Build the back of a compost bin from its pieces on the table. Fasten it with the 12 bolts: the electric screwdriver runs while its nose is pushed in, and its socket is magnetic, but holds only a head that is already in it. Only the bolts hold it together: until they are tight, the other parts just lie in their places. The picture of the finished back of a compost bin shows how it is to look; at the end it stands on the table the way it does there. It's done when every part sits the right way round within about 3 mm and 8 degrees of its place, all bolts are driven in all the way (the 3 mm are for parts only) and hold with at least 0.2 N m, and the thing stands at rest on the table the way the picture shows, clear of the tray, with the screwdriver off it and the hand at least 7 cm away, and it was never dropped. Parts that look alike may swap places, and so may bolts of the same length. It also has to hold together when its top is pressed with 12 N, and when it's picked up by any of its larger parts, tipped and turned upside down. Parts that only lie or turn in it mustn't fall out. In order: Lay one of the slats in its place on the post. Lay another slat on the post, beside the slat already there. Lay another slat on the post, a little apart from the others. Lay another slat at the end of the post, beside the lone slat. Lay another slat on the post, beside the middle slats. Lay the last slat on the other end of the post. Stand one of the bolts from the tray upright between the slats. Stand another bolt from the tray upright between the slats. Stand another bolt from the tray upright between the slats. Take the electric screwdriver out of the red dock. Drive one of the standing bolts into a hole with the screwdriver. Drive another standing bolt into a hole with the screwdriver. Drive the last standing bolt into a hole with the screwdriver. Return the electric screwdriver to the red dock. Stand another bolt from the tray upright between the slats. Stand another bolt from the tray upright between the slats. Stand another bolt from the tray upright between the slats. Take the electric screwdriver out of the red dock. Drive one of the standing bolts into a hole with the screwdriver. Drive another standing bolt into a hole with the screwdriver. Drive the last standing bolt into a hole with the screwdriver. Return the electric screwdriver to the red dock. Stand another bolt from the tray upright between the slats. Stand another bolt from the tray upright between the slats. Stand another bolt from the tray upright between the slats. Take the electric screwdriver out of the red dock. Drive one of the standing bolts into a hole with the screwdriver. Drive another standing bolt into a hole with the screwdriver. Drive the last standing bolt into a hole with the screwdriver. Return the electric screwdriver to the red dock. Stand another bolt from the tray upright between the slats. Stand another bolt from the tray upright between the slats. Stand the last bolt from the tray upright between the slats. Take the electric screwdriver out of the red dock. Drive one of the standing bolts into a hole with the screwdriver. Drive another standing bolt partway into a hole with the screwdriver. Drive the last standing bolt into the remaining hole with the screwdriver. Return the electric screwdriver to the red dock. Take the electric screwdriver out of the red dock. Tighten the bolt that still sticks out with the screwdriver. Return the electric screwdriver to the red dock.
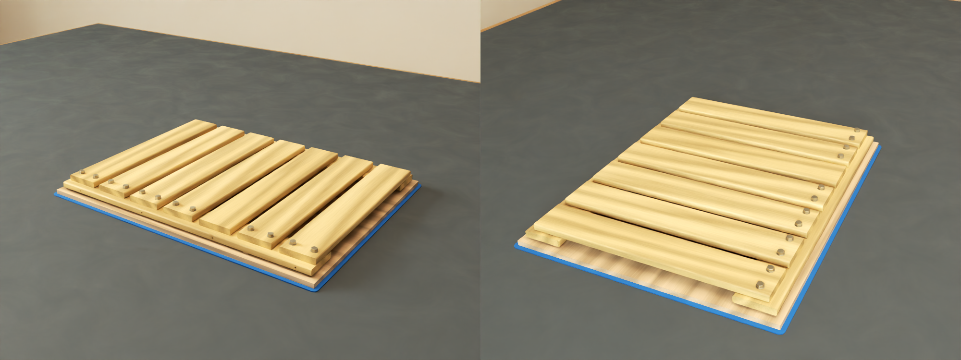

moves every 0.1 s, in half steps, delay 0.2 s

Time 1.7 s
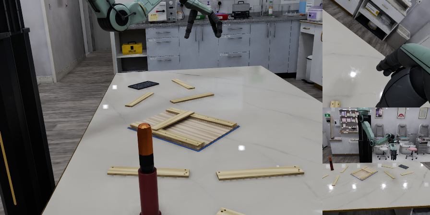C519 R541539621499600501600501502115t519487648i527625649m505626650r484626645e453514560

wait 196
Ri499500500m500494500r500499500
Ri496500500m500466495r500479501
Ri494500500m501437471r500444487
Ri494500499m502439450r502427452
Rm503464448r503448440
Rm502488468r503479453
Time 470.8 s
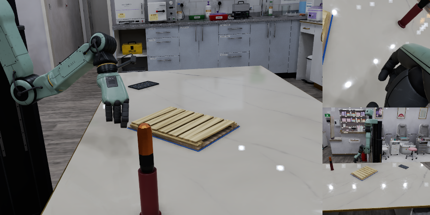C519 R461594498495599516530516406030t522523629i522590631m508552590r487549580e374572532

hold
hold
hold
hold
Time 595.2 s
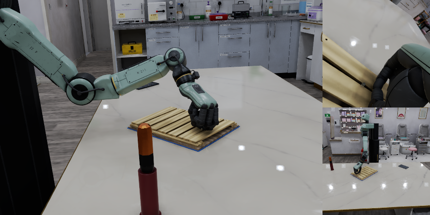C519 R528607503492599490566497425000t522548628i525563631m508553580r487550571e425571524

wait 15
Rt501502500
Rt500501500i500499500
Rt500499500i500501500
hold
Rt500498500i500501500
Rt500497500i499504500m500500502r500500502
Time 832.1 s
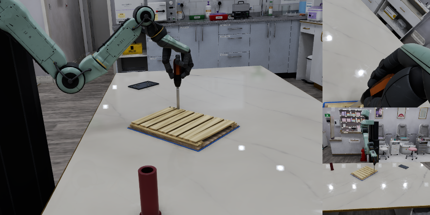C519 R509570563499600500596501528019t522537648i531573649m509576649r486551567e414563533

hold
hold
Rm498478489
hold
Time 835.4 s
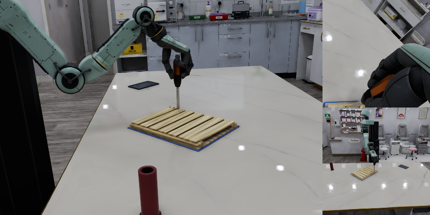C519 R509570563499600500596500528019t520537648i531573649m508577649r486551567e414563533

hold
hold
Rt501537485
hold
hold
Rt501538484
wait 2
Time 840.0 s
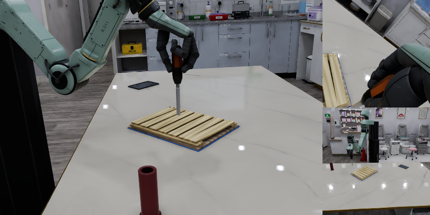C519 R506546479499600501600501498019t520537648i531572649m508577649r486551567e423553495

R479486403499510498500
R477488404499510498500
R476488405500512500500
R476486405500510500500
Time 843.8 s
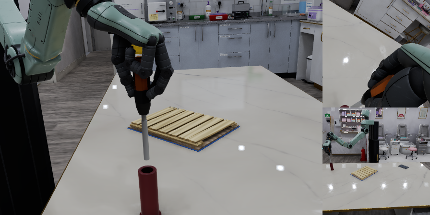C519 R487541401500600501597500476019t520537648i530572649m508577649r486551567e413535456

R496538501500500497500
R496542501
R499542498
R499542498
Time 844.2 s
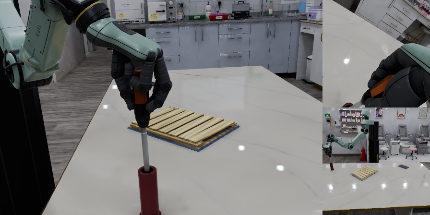C519 R486549401501600502597499476019t520537648i530572649m508577649r486551567e410540458

R499542498
R498544501
R498542501
R498538501
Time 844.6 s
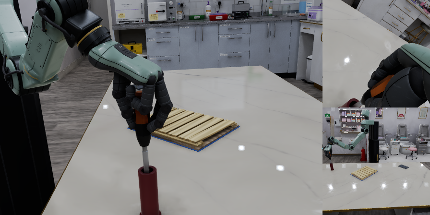C519 R486559401501600502597499476019t520537648i530572649m508577649r486551567e408544461

R498532501
R500522500
R501512502
hold
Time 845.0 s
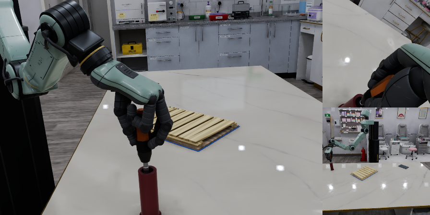C519 R486567401501600502597499476019t520537648i530572649m508577649r486551567e406547463

hold
hold
R498498501
hold
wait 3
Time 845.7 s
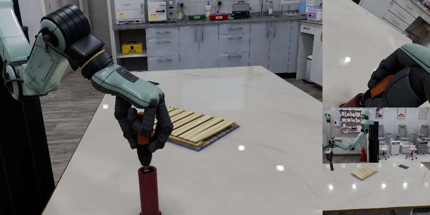C519 R486568401501600502597499476019t520537648i530572649m508577649r486551567e406547463

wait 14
Rm498477488
R500504500
R501512502i498486495
R501514502t502538484
R501510502m502479489
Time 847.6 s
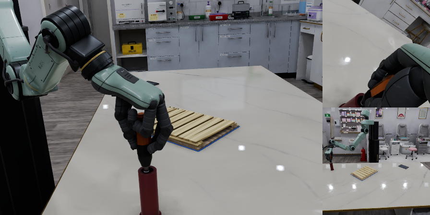C519 R486569401501600502597499476018t520537648i530572649m505575648r486551567e406548463

R501508502i498485494
R500508500
R500510500
R500510500t501538484i498486495
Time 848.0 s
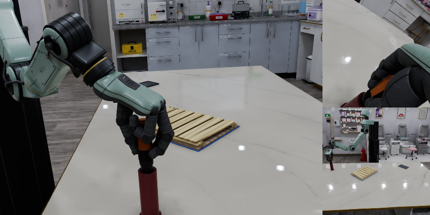C519 R487572401501600502597499476018t520536648i531572649m507576649r486551567e406548464

R498506501
hold
hold
hold
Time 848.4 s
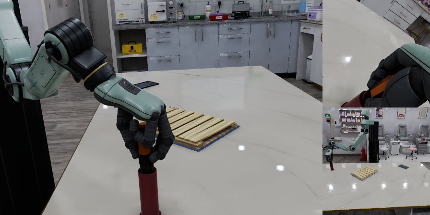C519 R487573401502600502597499476018t520536648i531572649m507576649r486551567e405549464

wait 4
R500500500t500520494i498493498m500489495
Rt500499500i500499500m500499500
Ri500501500m500501500
R498500501
Rt500501500i500501500
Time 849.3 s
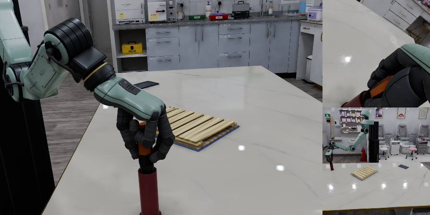C519 R487573401502600502597499476022t520534649i531573649m507577649r486551567e405549464

Rt500500499i500501500m500501500
Rt500496500i500505500m500504500r500500501
Rt500491500i500512500m500510500r500498505
Rt500489500i499515500m501514500r501497508
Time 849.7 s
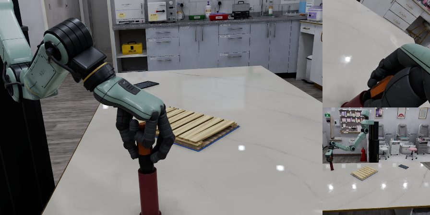C519 R487573402502600502597499476025t520533648i532575649m507580649r486551568e405549465

Rt500489500i499513500m501513500r501497508
Rt499492500i499509500r500499507
Rm500503500r500500504
Rt500498500m500500501r500500503
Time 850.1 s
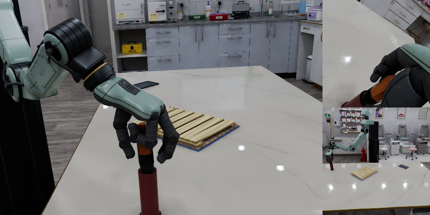C519 R487574402501600502597499476053t520521648i531591650m508595649r487548577e405549465

Rm500499500
Rm500499500r500500501
Rm500499500
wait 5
R500492500
R501478502
R501462502
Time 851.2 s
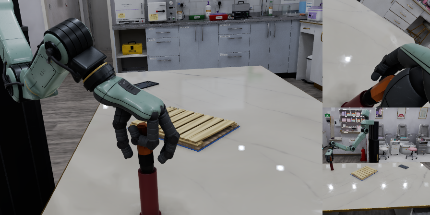C519 R487573402501600502597499476056t520519648i530593650m508594650r487548580e405549464

R498448501
R497440500
R497438500
R497438500
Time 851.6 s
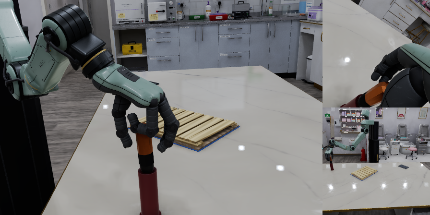C519 R487564402502600501597499476056t520519648i530593650m508594650r487548580e407546462

R500436500
R500444500
R503460500
R502474499
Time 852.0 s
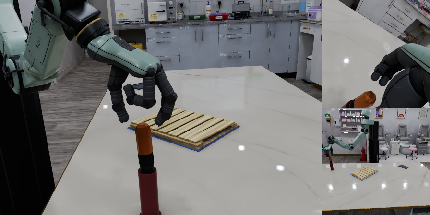C519 R486550402502600501597499476056t520519648i530593650m508594650r487548580e410540458

hold
R500498500
hold
hold
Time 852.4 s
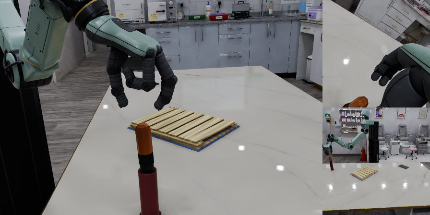C519 R486546402501600502597499476056t520519648i530593650m508594650r487548580e411538457

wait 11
Ri500501500
Rt500495501i499507502m499492497
Rt499485502i495518502m498475483
Rt500475500i494524500m499462460
Rt500475498i491520498m501468452
Rt500483497i493514497m502484464
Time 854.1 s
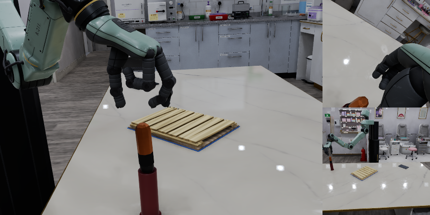C519 R486546402501600502597499476066t519504650i526611652m506568631r487548580e411538457

Rt500491498i496507498m501497484
Rm500499493
Rm500500494
hold
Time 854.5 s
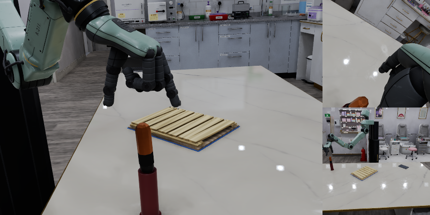C519 R486546402501600502597499476083t519487647i520625649m508552595r487548580e411538457

hold
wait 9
R501500502 B500500502
R508500507500498500500 B499500508
R516500518500496500500 B498500517
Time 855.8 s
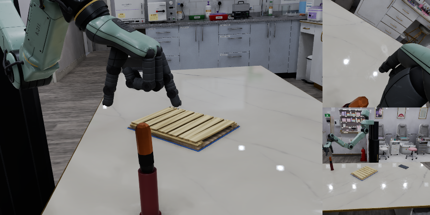C519 R486546402501600502597499476083t519487647i520625648m508552590r487548580e411538457

R527498529500494500500 B498500525
R532498536498494501500 B498500533
R529500535498494501500 B497500540
R527500535500494500500 B496500546
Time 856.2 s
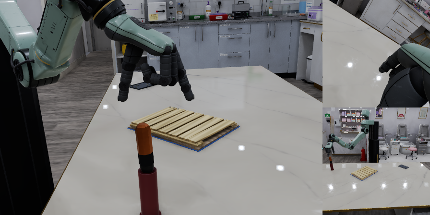C519 R498545416501600502599499485083t519487647i520625648m508552590r487548580e419538465

R520500533500494500500 B495500551
R517498532500494500500 B495500556
R515500529500494500500 B495500560
R514500525 B494500563
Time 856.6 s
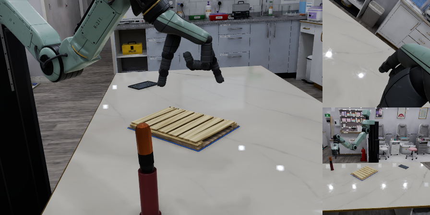C519 R518546448500600502600500504083t519487647i520625648m508552590r487548580e431538482

R509500518500498500500 B494500565
R504498515 B494500566
R502498509500498497500 B494500565
B495500563
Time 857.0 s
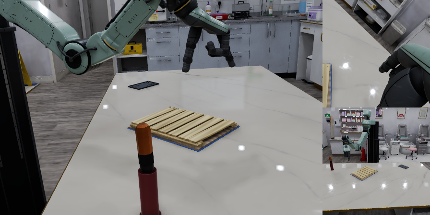C519 R532546491500600502596500527083t519487647i520625648m508552590r487548580e440538504

R498500494500500500500 B495500561
R499500488 B495500557
R498500484500502500500 B495500553
R497500477500504500500 B496500548
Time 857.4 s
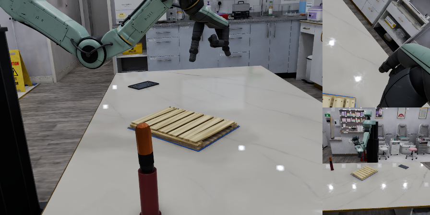C519 R537546529500600502589499545083t519487647i520625648m508552590r487548580e443538523

R498500471500506500500 B496500542
R501500464500506500500 B497500535
R500500460500506500500 B498500527
R502500456502506499500 B498500519
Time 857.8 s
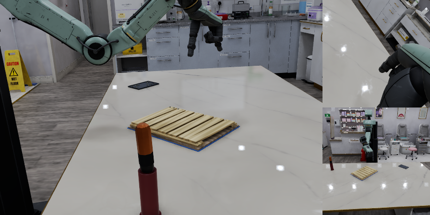C519 R535546552500600501584499555083t519487647i520625648m508552590r487548580e443538534

R502500453502506499500 B498500511
R502498453500506500500
R502500456500506500500
R501500469501504502500
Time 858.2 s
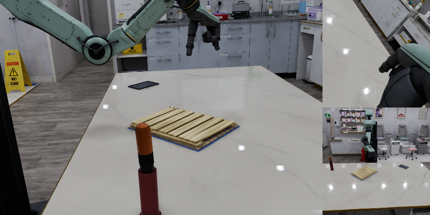C519 R534546552500600502583499555083t519487647i520625648m508552590r487548580e442539533

R501500482
R500500493500502500500
R499500498
hold
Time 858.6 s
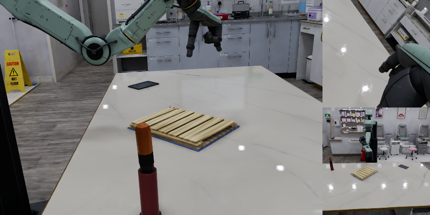C519 R535546546500600502585499553083t519487647i520625648m508552590r487548580e442538531

hold
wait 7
Rt500507501i500498500
Rt500510501i500496501
Rt500509501i500496501
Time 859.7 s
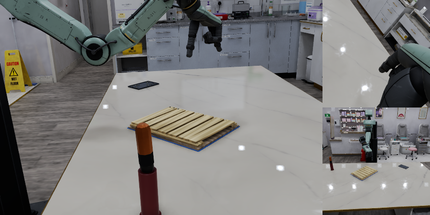C519 R535546546500600502585499552083t519487647i520625648m508552590r487548580e442538531

Rt500507500i500494501
Rt500507500i500492500
Rt500506500i500494500
Rt500507500i500495500
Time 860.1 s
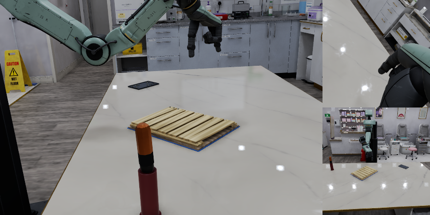C519 R535546546500600502585499552068t520498648i520618650m508552590r487548580e442538531

Rt500507500i500493500
Rt500507500
Rt500505499i499494500
Rt500505497i499493500
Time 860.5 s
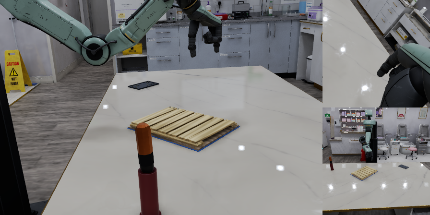C519 R535546546500600502585499552055t520507648i520609650m508552590r487548580e442538531

Rt500505494i500494499
Rt500504493i500494496
Ri500495492
Rt500503494i500496491
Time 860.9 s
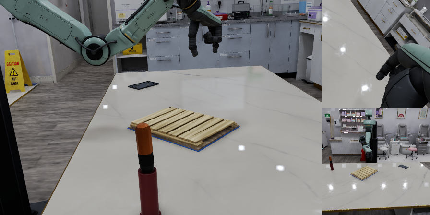C519 R535546546500600502585499552043t520514644i519601649m508552590r487548580e442538531

Rt502506491i501496492
Rt502506490i502496492
Rt502506492i502495492
Rt500504496i501496493
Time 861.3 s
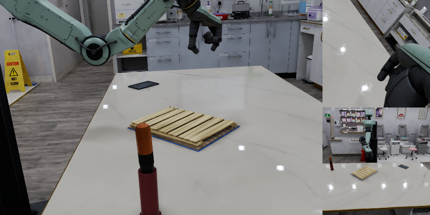C519 R534546546500600502585499552035t521520635i520594638m508552590r487548580e442538531

Rt500503498i501496496
Ri501496498
Rt500501500i500495500
Rt500502500i500495500
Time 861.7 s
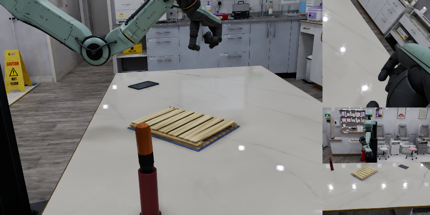C519 R535546546500600502585499552026t522525629i522588630m508552590r487548580e442538531

Rt500504500i500495500
Rt501505500i501495500
Rt500504500i500495500
Rt500503500i500495500
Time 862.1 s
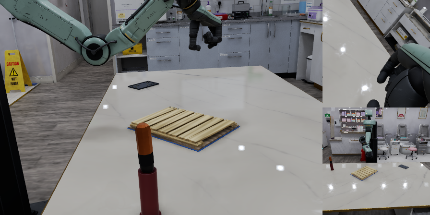C519 R535546546500600502585499552020t522528629i523582630m508552590r487548580e442538531

Rt500503500i501495500
Rt500503500i501495500
Rt500503500i501495500
Rt500504500i500495500
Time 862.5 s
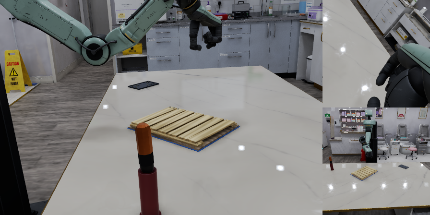C519 R534546546500600502585499552012t522533629i524576630m508552590r487548580e442538531

Rt500504500i500495500
Rt500504500i500496500
Rt500504500
Rt500503500
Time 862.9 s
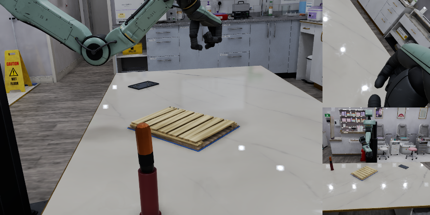C519 R535546546500600502585499552005t522537629i524570631m508552590r487548580e442538531

Rt500503500i500499500
Rt500504499
Rt500500499
Rt500504498i501496498m500500498r500500499
Rt501508496i502492496m500500496r500500496
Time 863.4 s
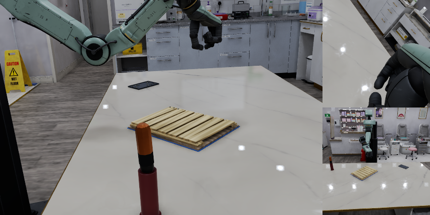C519 R535546546500600502585499552000t522542629i524569631m508552590r487548580e442538531

Rt501512495i502489494
Ri501493496m500500496r500500496
Rt499497503i498506503m500500503r500500503
Rm500500503
